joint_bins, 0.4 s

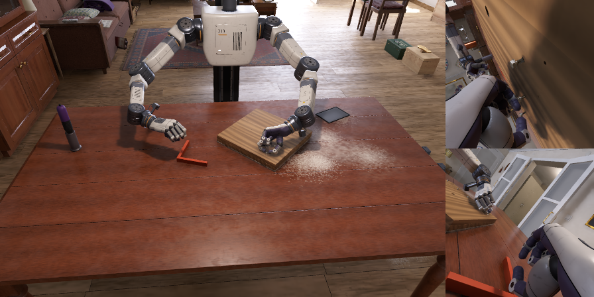R joints 54 44 -50 57 137 -57 -84, 684 -254 76, 29 55 -78, 37 69 62, 4, tips 18 33 106, 18 61 108, 7 44 74, -10 40 66, -21 39 60. L joints 71 23 -80 43 -40 53 17, 758 91 48, 76 -46 -46, 58 80 15, 4, tips 18 -33 106, 18 -61 107, 6 -43 74, -10 -40 66, -21 -39 60. Torso joints 596. Base. Camera 1732 -163 856, -78 6 -62, 8 100 0

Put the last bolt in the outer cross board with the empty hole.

128 128 128 128 128 128 128 12 128 128 128 128 128 128 128 128 128 128 128 128 128 128 128 130 120 129 115 129 133 125 12 128 129 128 128 128 128 128 128 128 128 128 128 128 128 128 128 128 128 128
